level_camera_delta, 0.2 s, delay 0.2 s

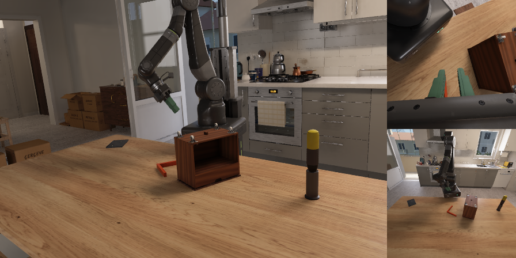R -101 255 1502, 56 81 -18, 30 -40 -86, 22. Base. Camera 503, -2 23 97, 100 7 0

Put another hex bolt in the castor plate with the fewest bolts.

R436516560505531489500 B500500500
